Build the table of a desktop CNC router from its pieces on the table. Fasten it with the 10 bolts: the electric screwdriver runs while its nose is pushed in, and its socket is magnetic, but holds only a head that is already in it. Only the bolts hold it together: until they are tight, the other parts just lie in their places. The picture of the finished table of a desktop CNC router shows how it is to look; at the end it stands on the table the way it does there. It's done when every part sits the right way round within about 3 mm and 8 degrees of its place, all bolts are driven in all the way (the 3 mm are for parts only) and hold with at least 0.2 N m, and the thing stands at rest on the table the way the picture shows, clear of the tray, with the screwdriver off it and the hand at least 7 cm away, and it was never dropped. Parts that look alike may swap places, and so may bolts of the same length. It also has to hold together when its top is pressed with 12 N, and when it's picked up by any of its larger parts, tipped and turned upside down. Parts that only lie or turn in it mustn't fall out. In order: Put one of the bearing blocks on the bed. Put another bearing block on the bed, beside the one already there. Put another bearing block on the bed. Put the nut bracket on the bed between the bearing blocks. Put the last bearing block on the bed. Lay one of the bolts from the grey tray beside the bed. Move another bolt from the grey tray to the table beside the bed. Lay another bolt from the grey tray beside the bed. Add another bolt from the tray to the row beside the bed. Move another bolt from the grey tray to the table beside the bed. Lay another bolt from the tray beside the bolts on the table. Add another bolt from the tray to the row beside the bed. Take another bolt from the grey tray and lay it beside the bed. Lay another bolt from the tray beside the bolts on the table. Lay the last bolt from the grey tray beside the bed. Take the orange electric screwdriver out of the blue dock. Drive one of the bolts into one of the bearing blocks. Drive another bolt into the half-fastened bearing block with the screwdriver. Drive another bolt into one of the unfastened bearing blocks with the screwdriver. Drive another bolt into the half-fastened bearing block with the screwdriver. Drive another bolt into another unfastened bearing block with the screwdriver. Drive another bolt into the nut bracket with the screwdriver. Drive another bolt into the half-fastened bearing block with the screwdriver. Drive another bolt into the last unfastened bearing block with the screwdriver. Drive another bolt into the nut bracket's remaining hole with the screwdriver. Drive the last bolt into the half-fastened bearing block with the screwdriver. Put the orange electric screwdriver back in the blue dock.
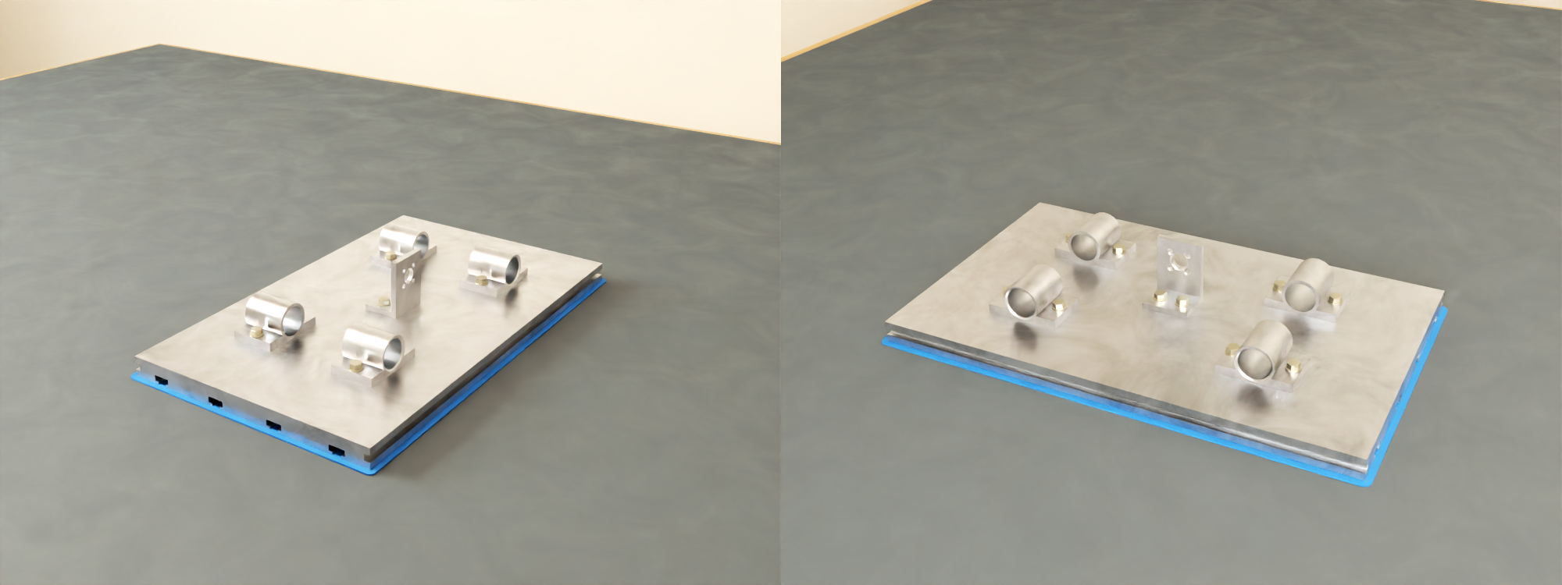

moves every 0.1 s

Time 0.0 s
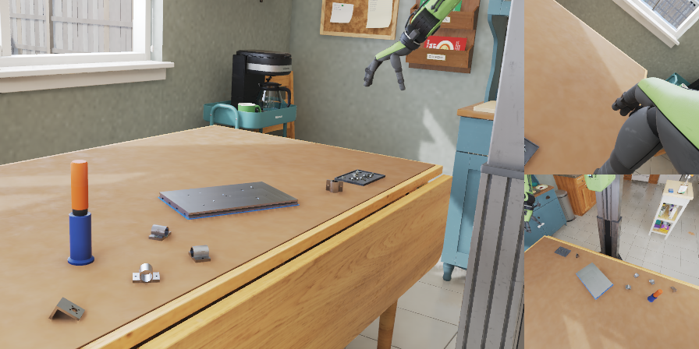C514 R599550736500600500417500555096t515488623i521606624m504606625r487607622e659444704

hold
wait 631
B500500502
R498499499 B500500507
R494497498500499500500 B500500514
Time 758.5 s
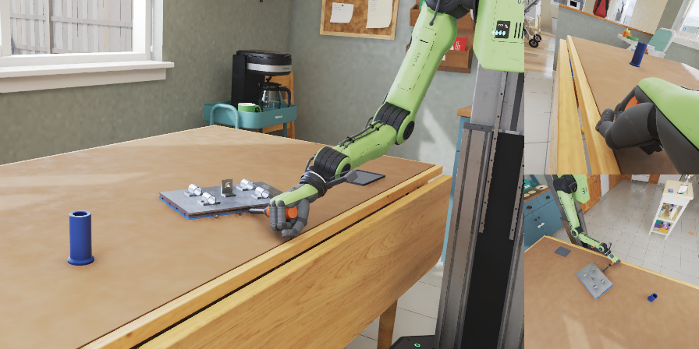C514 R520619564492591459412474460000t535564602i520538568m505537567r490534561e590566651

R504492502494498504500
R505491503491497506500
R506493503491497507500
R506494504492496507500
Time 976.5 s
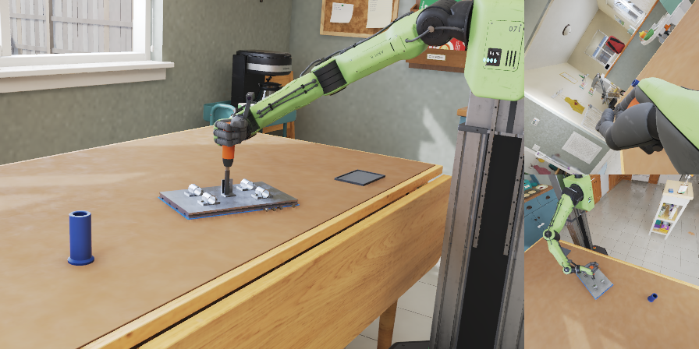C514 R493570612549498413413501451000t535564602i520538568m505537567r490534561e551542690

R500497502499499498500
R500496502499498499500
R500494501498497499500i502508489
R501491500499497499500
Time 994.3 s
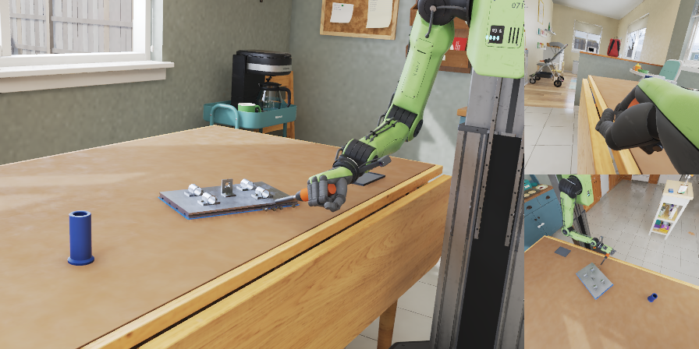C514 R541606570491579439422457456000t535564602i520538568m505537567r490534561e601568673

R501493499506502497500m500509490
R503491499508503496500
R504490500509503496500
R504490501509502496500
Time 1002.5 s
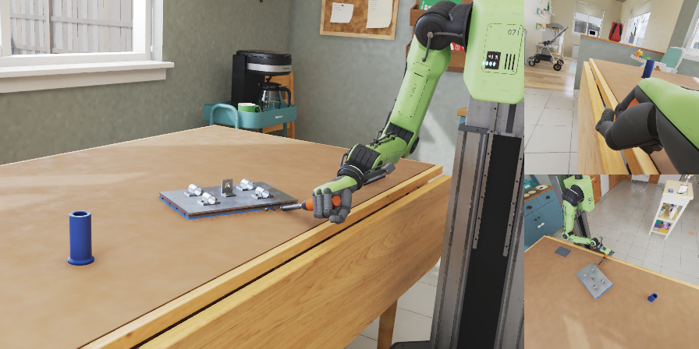C514 R545614574494584447420464453000t535564602i520538568m506537567r491534561e601581678

R499501502
Rm499509490
R499500501i501509489
R499500500500500500500
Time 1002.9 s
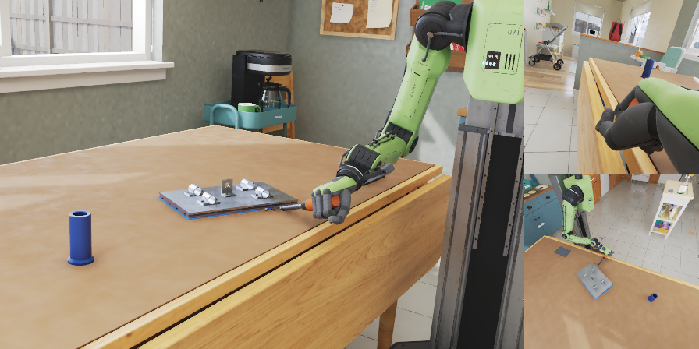C514 R545615575494584447420464453000t535564602i520538568m505537567r490534561e601580678

R500499500m500509490
hold
Rr499508494
hold
hold
hold
Rm501509490
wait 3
R499500503
R496500508r500508494
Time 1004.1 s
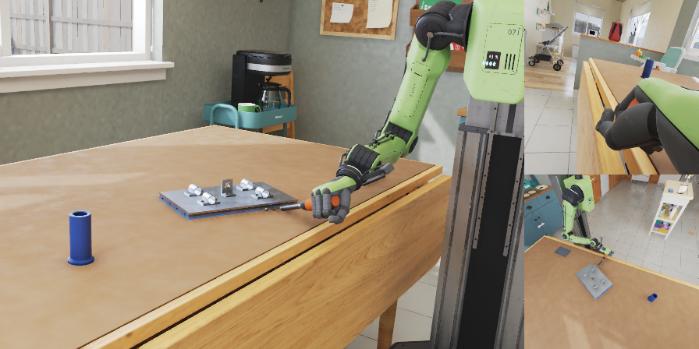C514 R544615575494584447420464453000t535564602i520538568m506537567r490534561e600580679

R496499508
hold
R498503500503501499500
R496507498506503497500
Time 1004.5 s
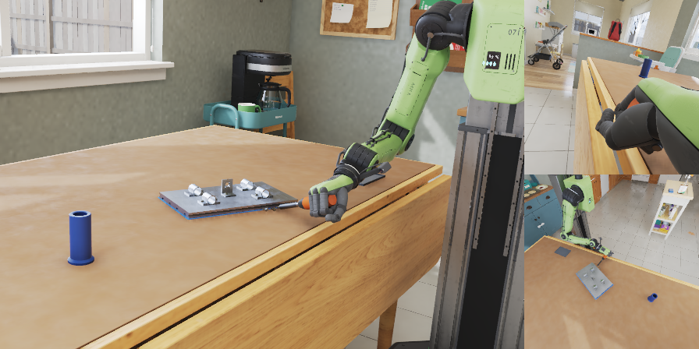C514 R543615577494585448419465453000t535564602i520538568m506537567r491534561e598579680

R495509497508504496500m500509490
R495509497509504495500
R498507498506503496500r499508493
hold
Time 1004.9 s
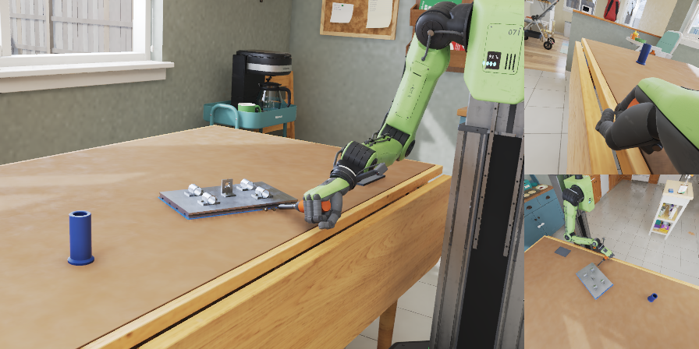C514 R540618575496591458415475454000t535564602i520538568m506537567r491534561e597582673

R505499502498498501500
R508495504494496503500
R510493506491495504500
R510492506490495504500
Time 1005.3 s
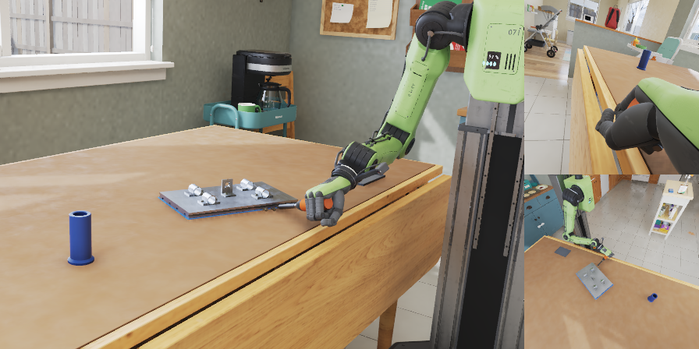C514 R542616576494588452417469453000t535564602i520538568m506537567r491534561e598581677

R509494506492495504500
R508497505495496503500
hold
hold
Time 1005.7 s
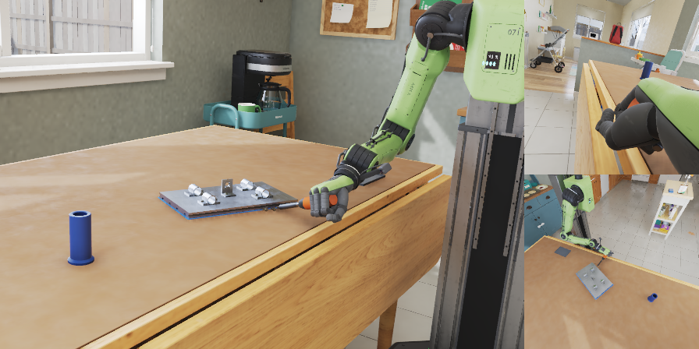C514 R544614577493584446421462452000t535564602i520538568m506537567r491534561e599579681

R501500502m499509490
R499500501501501499500
R499500499501502498500r499508494
R501500499m500509490
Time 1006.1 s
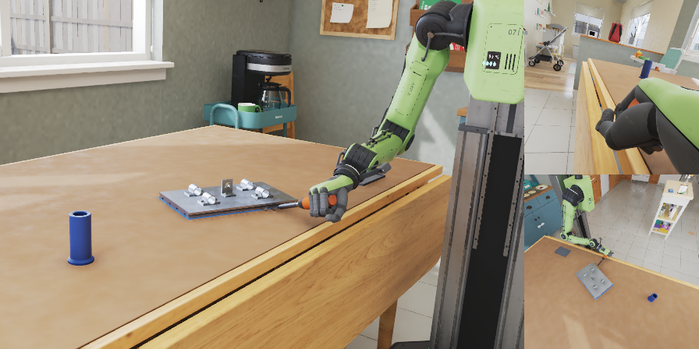C514 R543614576494584447420464453000t535564602i520538568m505537567r490534561e598579680

R504498498
R505496496
R505495495r500508494
R506494495
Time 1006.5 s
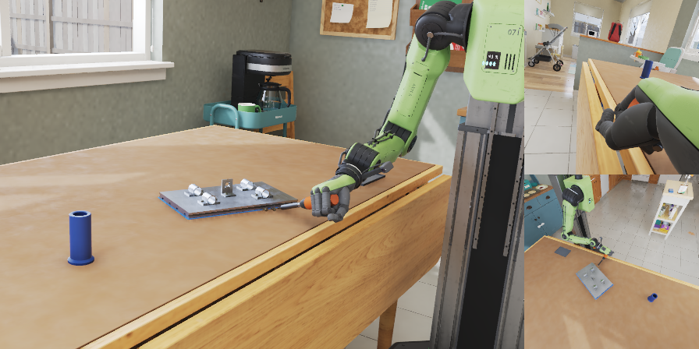C514 R544614575494584446419464453000t535564602i520538568m505537567r490534561e600580679

R507492497
R508490498
R508490500501499500500m501509490
R508491502
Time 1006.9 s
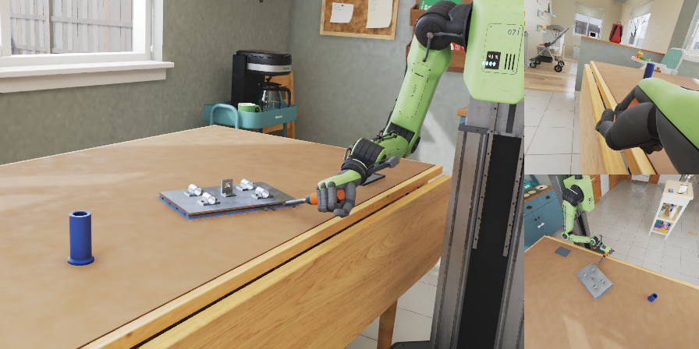C514 R548610574494584446420464453000t535564602i520538568m505537567r491535561e602581678

R506494502
hold
hold
R500499500m500509490
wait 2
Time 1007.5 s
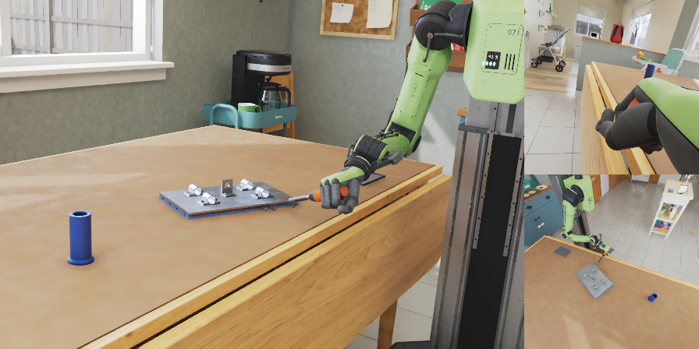C514 R549609575495584446420464452000t535564602i520538568m506537567r491535561e603580679

hold
hold
hold
hold
hold
Rr499507493
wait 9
Rm499509490
hold
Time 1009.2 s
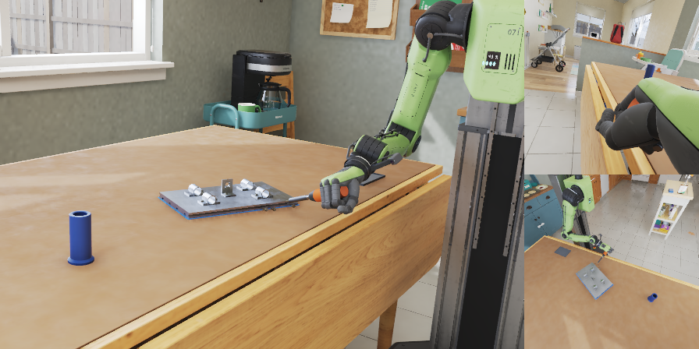C514 R549609575495584446420464452000t535564602i520538568m505537567r490534561e603580679

Rr499508494
Rm500509490
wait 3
R497495499500501500500r500508493
R493488497498502499500i502508489
R489481496495502499500m501509490
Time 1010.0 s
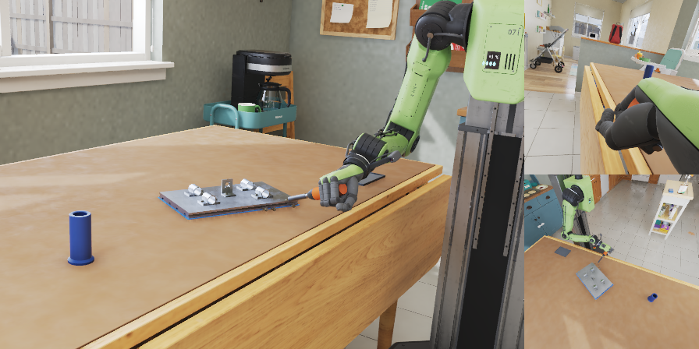C514 R548606574495583445419464454000t535564602i520538568m505537567r491534561e601580679

R486477496494503498500
R484473495492504498500
R482468494491504497500
R480464493490504497500
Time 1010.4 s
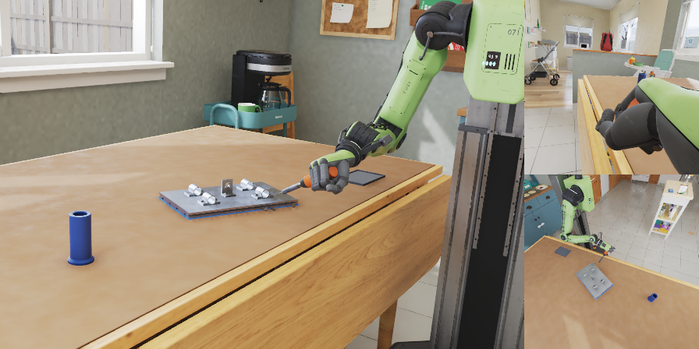C514 R542597572495577437416463461000t535564602i520538568m506537567r491534561e591578681

R479461493489504497500
R481459493489504496500m500509490
R483458493489504496500
R486458492488503497500
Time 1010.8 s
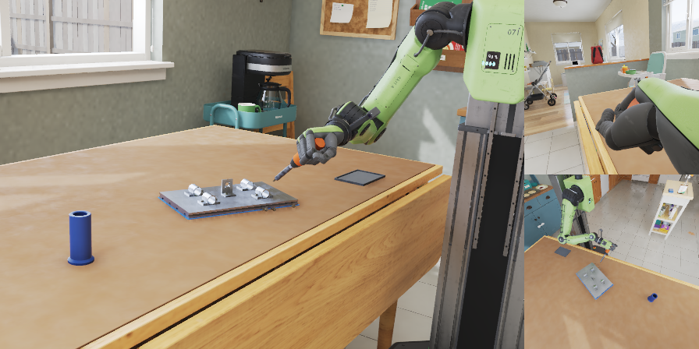C514 R533577568497565424411464473000t535564602i520538568m506537567r491534561e577572681

R487460493489503497500i501509489
R489463495490502497500
R491465496491502497500
R493469497492502497500
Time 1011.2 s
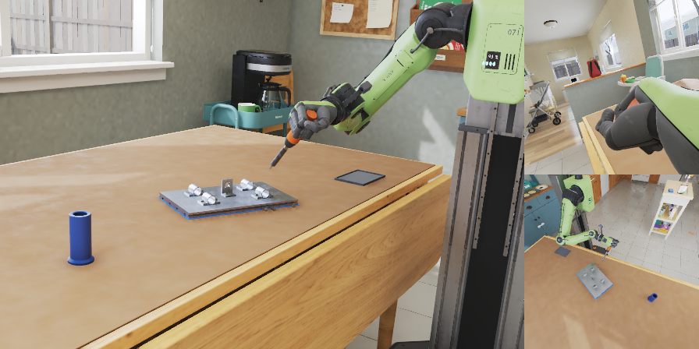C514 R529561565498552415408466482000t535564602i520538568m506537567r491534561e566566681

R496474497493501497500
R497478498494501498500
R497481499495501498500
R498487500496500499500r499508494
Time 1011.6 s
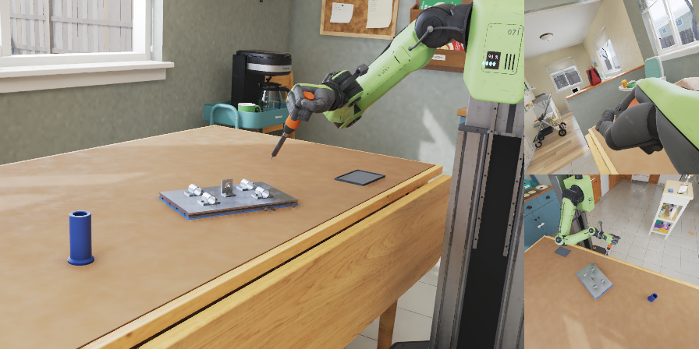C514 R527551564498543410406469486000t535564602i520538568m506537567r491534561e561562680

R500494500
Rm499509490
hold
hold
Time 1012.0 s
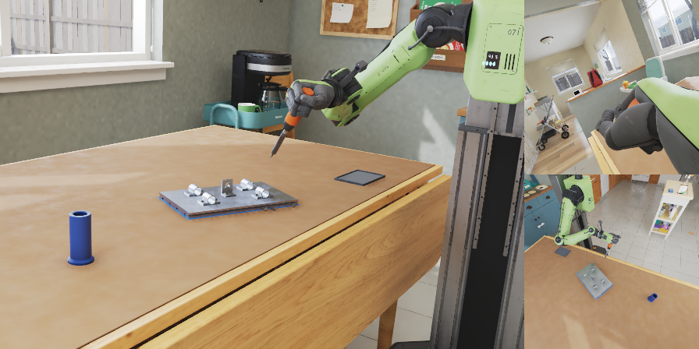C514 R527549563499542409406469487000t535564602i520538568m505537567r490534561e560561680

Rm500509490
B502500500
B506500500
R500500501501500500500i501509489 B513500500
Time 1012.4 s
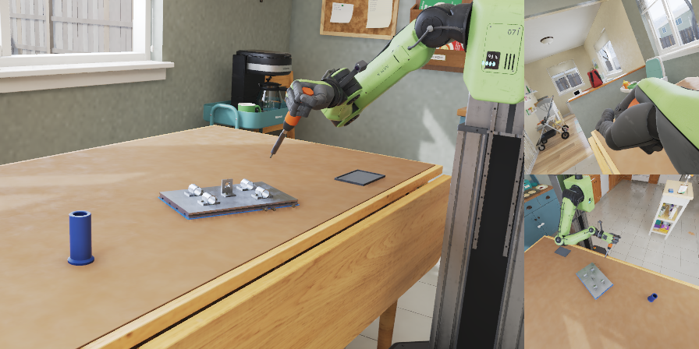C514 R526549563499542409406468487000t535564602i520538568m505537567r490534561e559561679

B520500500
B527500500
B532500500
Rm501509490 B538500500
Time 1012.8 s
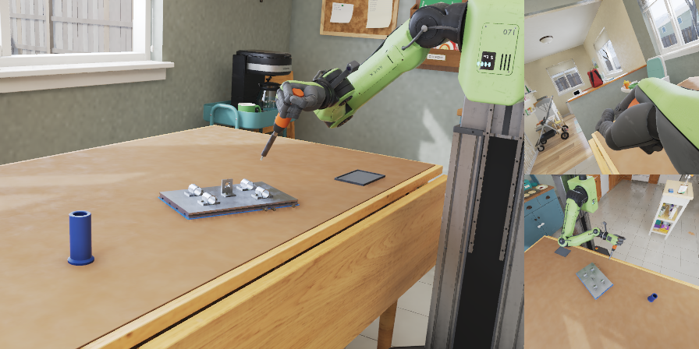C514 R520549554499542409406469487000t535564602i520538568m505537567r490534561e553561671

B544500500
B550500500
B554500500
B558500500
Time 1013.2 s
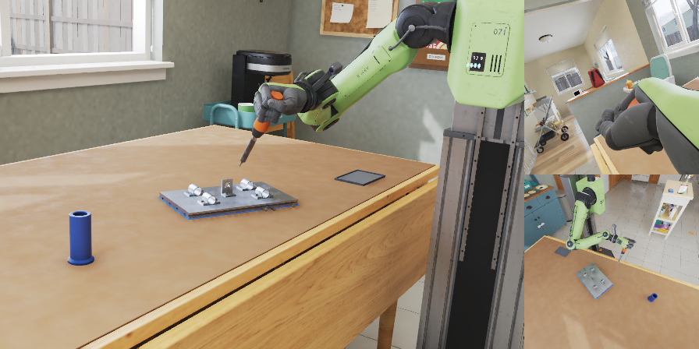C514 R508549537499542409406469487000t535564602i520538568m506537567r490534561e541561654

B562500500
Rr499508493 B566500500
Rm500509490 B568500500
B571500500
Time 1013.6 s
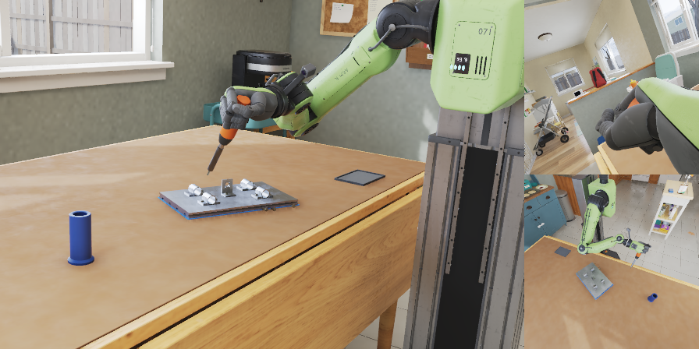C514 R492549514499542409406469487000t535564602i520538568m506537567r490534561e525561631

B572500500
Rr500508493 B573500500
B574500500
B574500500
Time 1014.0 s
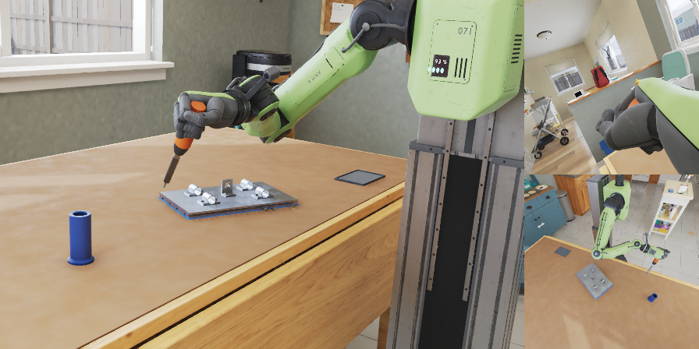C514 R474549488499542409406469487000t535564602i520538568m506537567r491534561e507561605

B573500500
B572500500
B569500500
B567500499
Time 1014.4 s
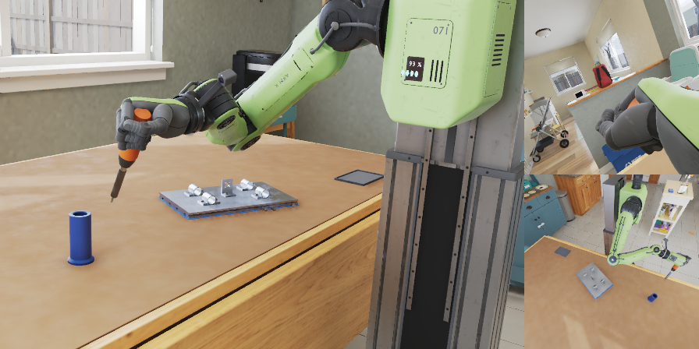C514 R457549462499542409406469487000t535564602i520538568m506537567r491534561e490561579

B564500499
B561500500
B556500500
Rr499508494 B551500500
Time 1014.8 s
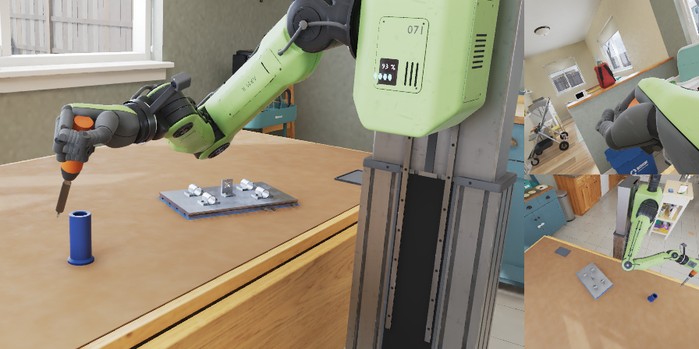C514 R441549441499542409406469487000t535564602i520538568m506537567r491534561e475561558

B547500500
B541500500
R501499501 B535500500
B529500500
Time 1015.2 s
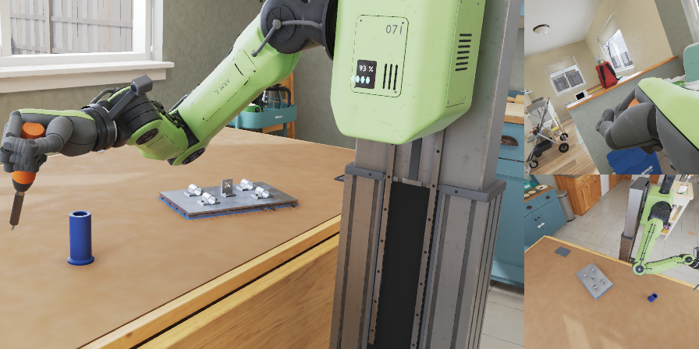C514 R431550426499542409406469487000t535564602i520538568m506537567r490534561e464561543

B524500500
B517500500
B510500500
B504500499
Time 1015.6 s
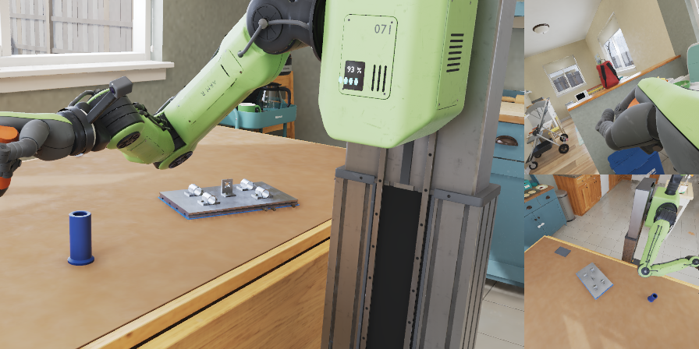C514 R427549420499542409406469487000t535564602i520538568m506537567r490534561e460561536

R501498503m499509490 B500500495
R498498504501501499500 B499500488
R495498507502502499500 B500500480
R493498509503503499500 B500500472
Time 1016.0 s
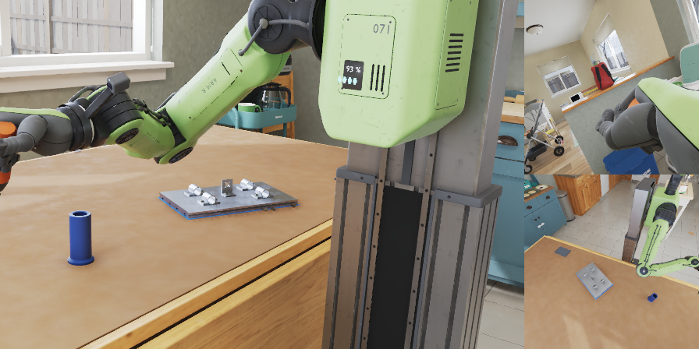C514 R423549425495543410405470491000t535564602i520538568m505537567r490534561e459558541

R492498510503503498500m500509490 B500500464
R493497510503503498500 B500500457
R494497510503504498500 B500500450
R495497509503504498500m501509490 B500500444
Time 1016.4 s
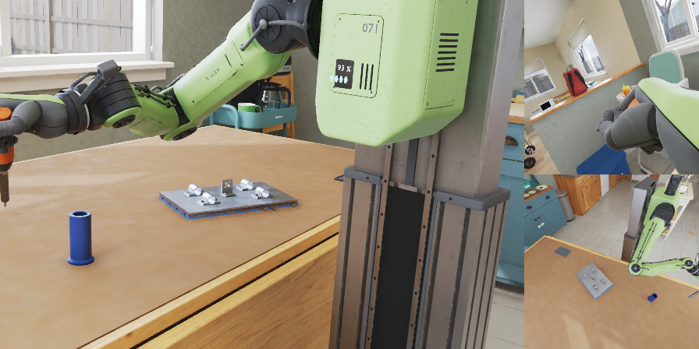C514 R414548442484546413404472504000t535564602i520538568m505537567r490534561e462550556

R496498509503504499500 B500500438
R498499507502504499500 B500500433
R504505497501504500500 B500500428
R508508492501503500500 B500500425
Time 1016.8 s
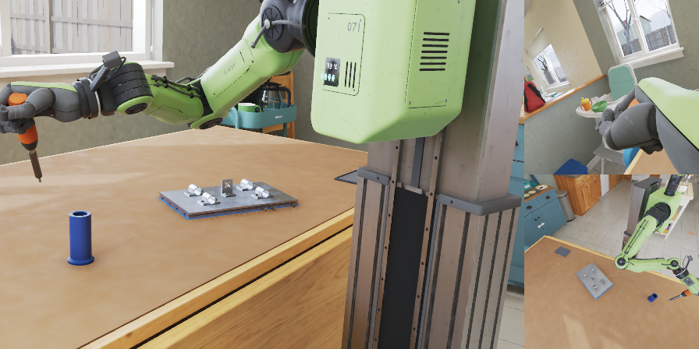C514 R406548473464549420407474527000t535564602i520538568m506537567r490534561e477551573

R508508492501502499500i502508489 B500500421
R507506496501501498500 B500500418
R507505498500501498500 B500500417
R506504499r500508493 B500500416
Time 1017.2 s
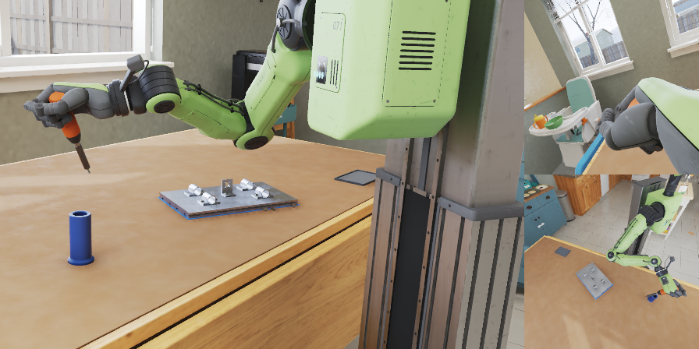C514 R409551510443550435419476553000t535564602i520538568m506537567r490534561e501560583

B500500416
R502501499 B500500416
B500500418
R501499500 B500500420
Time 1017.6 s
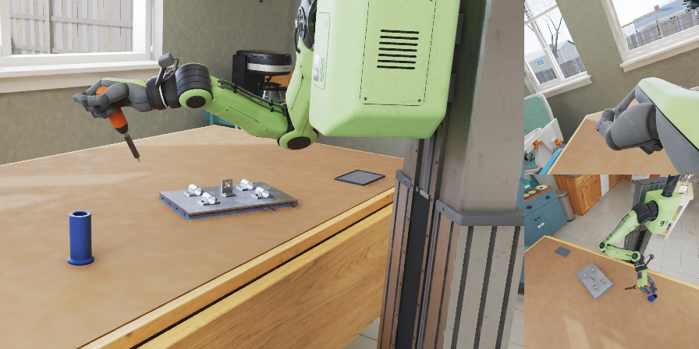C514 R418552541430550448432477569000t535564602i520538568m506537567r491534561e526561593

R500498502 B500500423
R498496503501500501500 B500500425
R498495504502500501500i501509489m499509490 B500500430
R498494505502499501500 B500500435
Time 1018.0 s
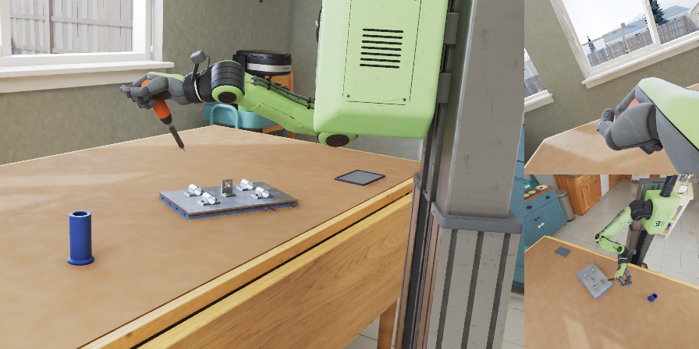C514 R434551576419549468452476584000t535564602i520538568m506537567r491534561e549559599

R499493507502499501500 B500500441
R501492509501498501500r499508494 B500500448
R502494505500496501500 B500500454
R500498497500495501500 B500500461
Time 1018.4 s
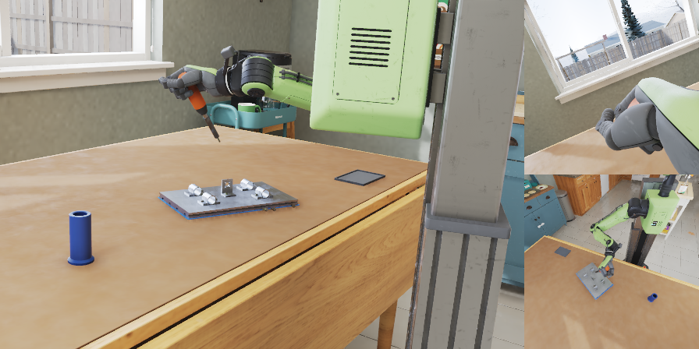C514 R449548597415548479463474589000t535564602i520538568m505537567r491535561e569549606

R497501492501496501500m500509490 B500500468
R495502490502497502500 B500500476
R494502489502496502500 B500500484
R495503489502496502500m501509490 B500500492
